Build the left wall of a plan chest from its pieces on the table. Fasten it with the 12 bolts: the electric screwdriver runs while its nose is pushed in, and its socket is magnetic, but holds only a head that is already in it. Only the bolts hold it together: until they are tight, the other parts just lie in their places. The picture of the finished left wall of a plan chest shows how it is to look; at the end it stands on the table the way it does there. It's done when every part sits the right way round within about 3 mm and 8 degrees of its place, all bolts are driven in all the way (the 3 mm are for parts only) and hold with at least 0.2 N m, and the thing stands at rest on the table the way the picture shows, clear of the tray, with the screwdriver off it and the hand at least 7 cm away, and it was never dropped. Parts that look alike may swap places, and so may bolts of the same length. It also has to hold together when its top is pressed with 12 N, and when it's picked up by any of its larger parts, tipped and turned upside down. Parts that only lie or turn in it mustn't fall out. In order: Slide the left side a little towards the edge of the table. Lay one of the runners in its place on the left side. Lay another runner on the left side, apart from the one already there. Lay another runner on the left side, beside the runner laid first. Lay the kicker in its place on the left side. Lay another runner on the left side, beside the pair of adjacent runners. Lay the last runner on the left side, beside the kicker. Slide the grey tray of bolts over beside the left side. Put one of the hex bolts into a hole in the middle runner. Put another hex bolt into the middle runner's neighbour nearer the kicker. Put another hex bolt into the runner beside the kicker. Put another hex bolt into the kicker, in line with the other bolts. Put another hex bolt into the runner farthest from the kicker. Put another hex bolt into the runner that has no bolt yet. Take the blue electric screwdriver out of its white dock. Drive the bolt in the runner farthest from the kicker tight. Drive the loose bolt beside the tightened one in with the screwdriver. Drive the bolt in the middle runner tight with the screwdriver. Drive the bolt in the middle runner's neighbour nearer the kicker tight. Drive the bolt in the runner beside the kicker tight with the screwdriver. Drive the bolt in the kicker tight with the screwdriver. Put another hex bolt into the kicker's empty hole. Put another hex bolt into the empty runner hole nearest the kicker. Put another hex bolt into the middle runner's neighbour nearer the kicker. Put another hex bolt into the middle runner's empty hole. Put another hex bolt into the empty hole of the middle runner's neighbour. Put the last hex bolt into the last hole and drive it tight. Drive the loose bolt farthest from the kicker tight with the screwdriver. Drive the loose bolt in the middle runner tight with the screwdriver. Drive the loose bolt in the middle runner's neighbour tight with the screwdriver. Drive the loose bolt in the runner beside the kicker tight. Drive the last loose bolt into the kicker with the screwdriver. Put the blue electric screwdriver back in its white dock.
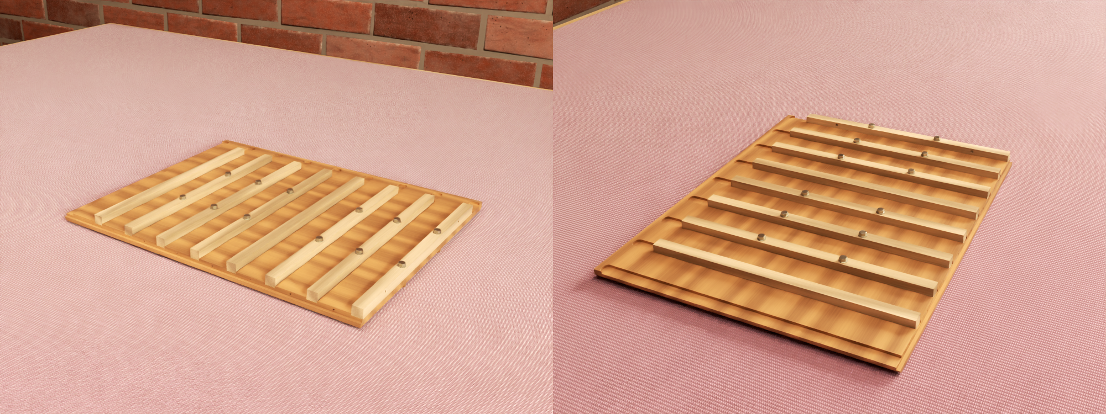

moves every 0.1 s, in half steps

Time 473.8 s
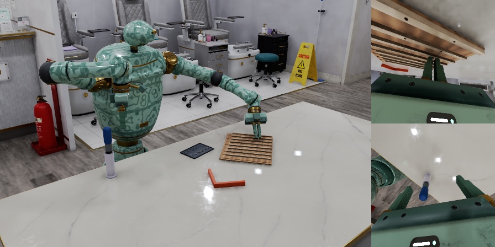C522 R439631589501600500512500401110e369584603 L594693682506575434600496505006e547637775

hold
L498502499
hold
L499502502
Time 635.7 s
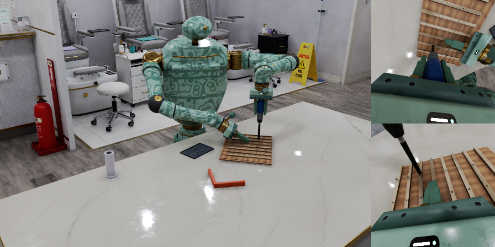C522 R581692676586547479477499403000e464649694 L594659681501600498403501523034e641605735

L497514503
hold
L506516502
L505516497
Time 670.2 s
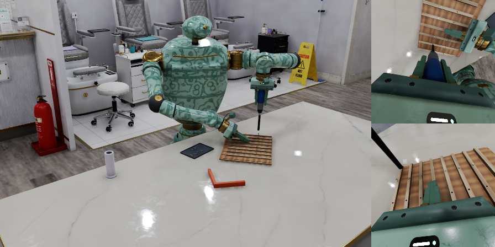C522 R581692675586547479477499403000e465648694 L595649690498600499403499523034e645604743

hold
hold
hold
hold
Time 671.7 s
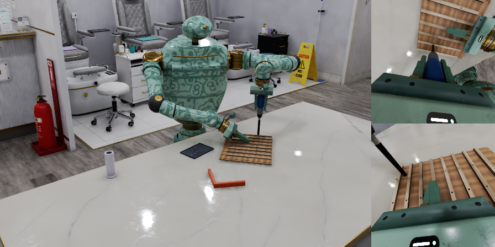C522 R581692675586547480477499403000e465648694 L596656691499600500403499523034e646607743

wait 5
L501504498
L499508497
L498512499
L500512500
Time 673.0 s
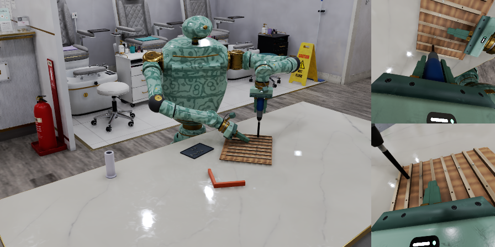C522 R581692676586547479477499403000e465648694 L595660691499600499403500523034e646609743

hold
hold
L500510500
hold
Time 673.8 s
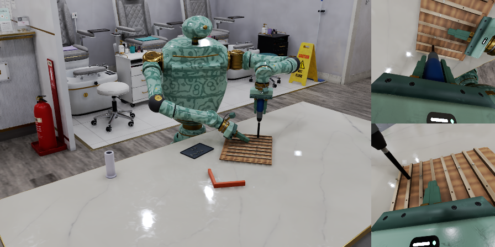C522 R581692676586547479477499403000e465648694 L595661690499600499402499522034e646609743

hold
hold
hold
hold
hold
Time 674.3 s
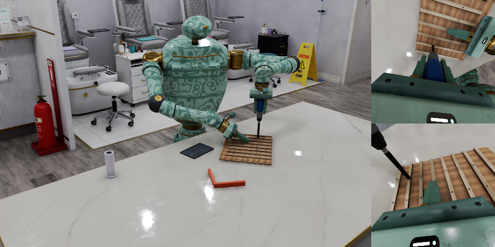C522 R581692676586547479477499403000e465648694 L595661690499600499403500523034e646609743

hold
L500514500
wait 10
L502512501
L502498501
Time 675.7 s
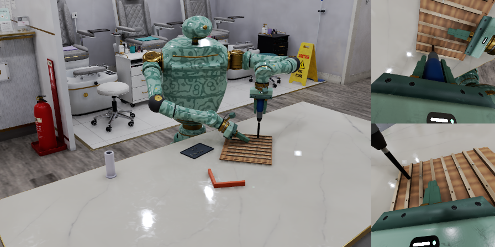C522 R581692676586547479477499403000e465648694 L595661690499600499403500523034e646609743

L500482500
L502470507499500502500
L503464516
L509476532
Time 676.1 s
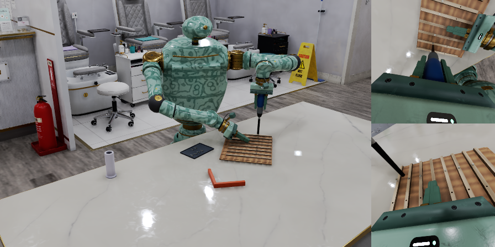C522 R581692675586547479477499403000e464648694 L596655693498600498403499523034e646607745

L511494543
L509504537
L506508521
L502506507
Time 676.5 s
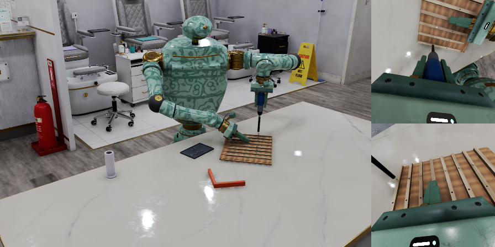C522 R581692676586547480477499403000e465648694 L598656700498600499403499523034e649607752

hold
hold
hold
hold
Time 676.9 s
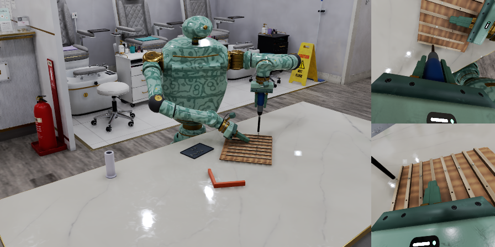C522 R581692676586547480477499403000e465648694 L598656700498600499403499523034e649607752

hold
hold
hold
hold
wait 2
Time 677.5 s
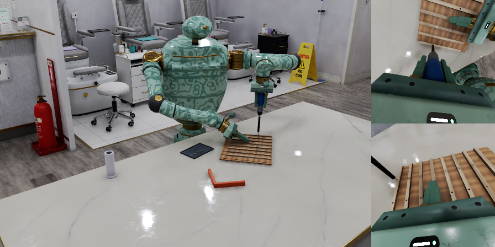C522 R581692676586547480477499403000e465648694 L597656700498600499403499523034e649607752

L501502498
L503508499
L504512499
L503512499
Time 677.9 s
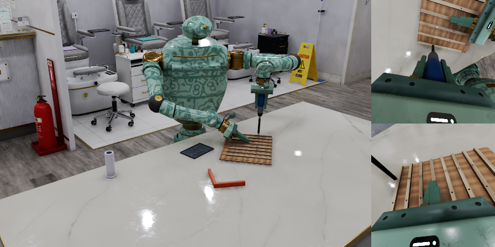C522 R581692676586547480477499403000e465648694 L598658700498600499403499523034e649608752

L500512500
L500514500
L501514498
hold
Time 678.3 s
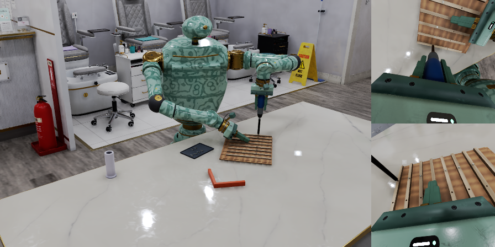C522 R581692676586547479477499403000e465648694 L598659700498600499403499523034e649609752

hold
L502510501
hold
L501510498
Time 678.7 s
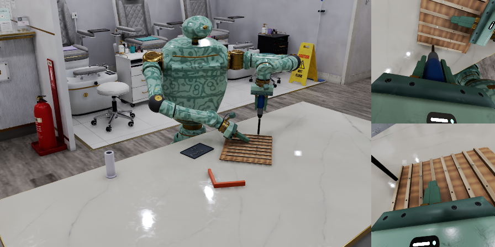C522 R581692676586547479477499403000e465648694 L598660700498600498403499523034e649609753

L501512498
hold
hold
L503512499
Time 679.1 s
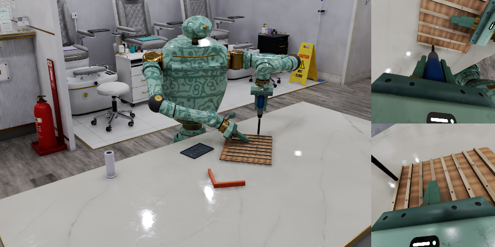C522 R581692676586547479477499403000e465648694 L598660700498600499403499523034e649609752

hold
hold
hold
hold
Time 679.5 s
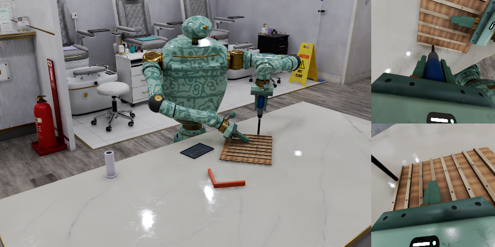C522 R581692676586547479477499403000e465648694 L598660700498600499403499523034e649609752

hold
Le501522498
L502512501
hold
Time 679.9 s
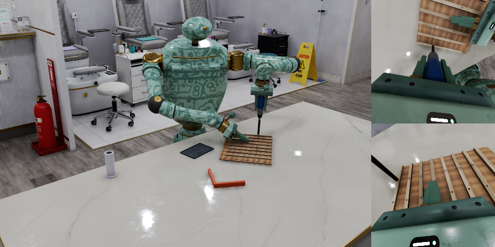C522 R581692676586547479477499403000e464649693 L598660700498600498403499523034e649611752

hold
hold
L501512498
hold
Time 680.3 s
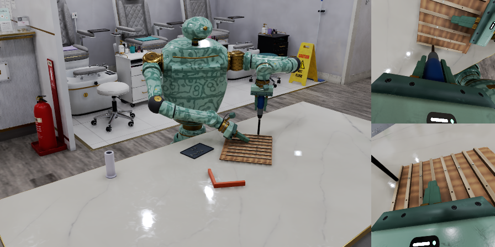C522 R581692676586547479477499403000e464649693 L598660700498600498403499523034e649611752

L503514499
hold
hold
hold
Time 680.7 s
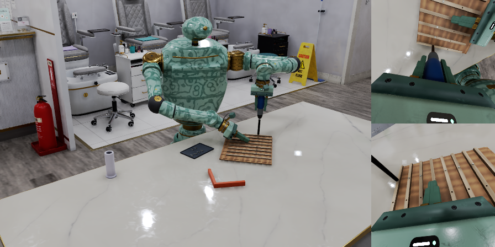C522 R581692676586547479477499403000e464649694 L598660700498600498403499523034e649611752

hold
hold
hold
hold
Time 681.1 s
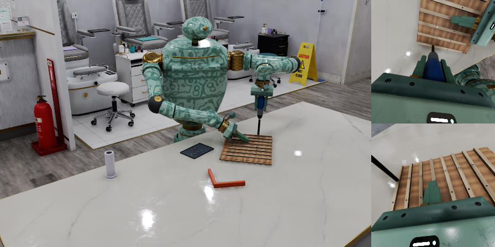C522 R581692676586547479477499403000e464649694 L598661700498600499403499523034e649611752

hold
hold
L501512498
L501514498
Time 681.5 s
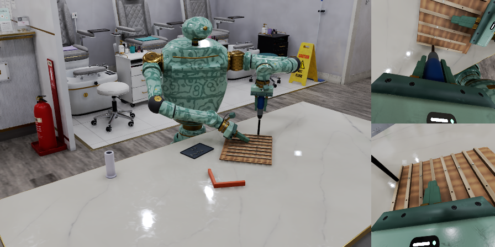C522 R581692676586547479477499403000e464649693 L598661700498600499403499523034e649612752

hold
hold
hold
L502512501
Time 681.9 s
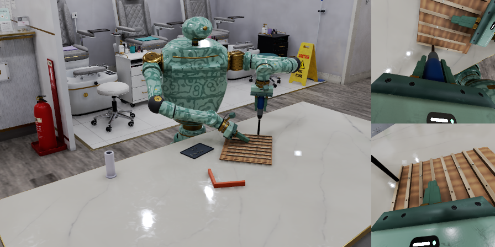C522 R581692676586547479477499403000e464649694 L598661700498600499403499523034e649612752

L503502499
L503488499
L503476499
L501466498
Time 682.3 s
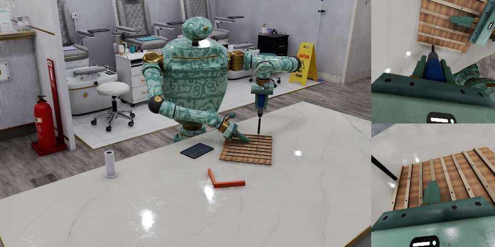C522 R581692675586547480477499403000e464649693 L598657700498600499403499523034e649611752

L497462495
L497462495
L497470495503500499500
L499478497
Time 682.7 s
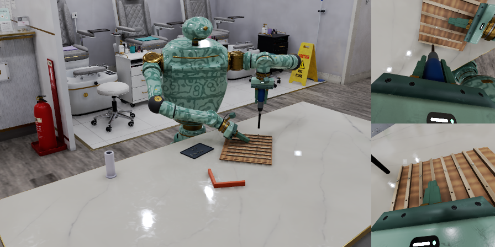C522 R581692675586547479477499403000e464649693 L597650699499600499403499523034e648607750

L499488497
hold
hold
hold
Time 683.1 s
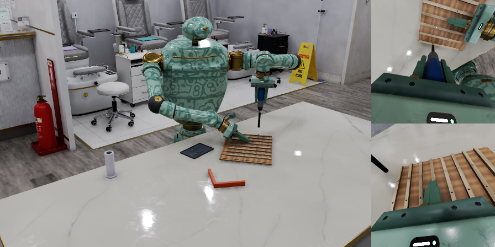C522 R581692675586547479477499403000e464649693 L597649699499600500403499523034e648607749

hold
hold
hold
hold
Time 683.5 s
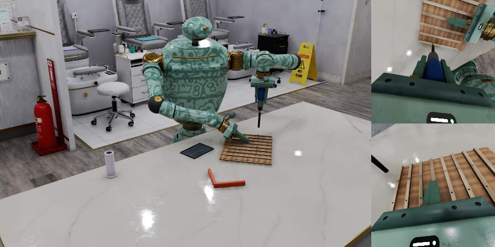C522 R581692675586547479477499403000e464649693 L597649699499600500403499523034e648607749

hold
hold
hold
hold
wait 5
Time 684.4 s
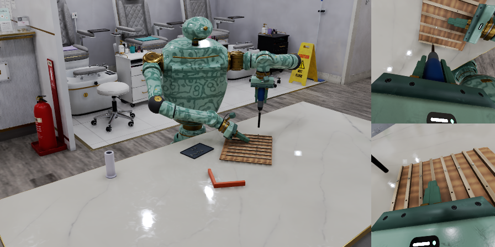C522 R581692675586547479477499403000e464649693 L597649699499600500403499523034e648607749

L500502500
L501516503
L503530503
L503532503
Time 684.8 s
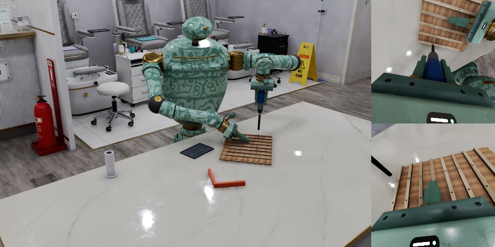C522 R581692675586547479477499403000e464649693 L597654700499600500403499523034e648608750

L501526503
hold
L502502501
hold
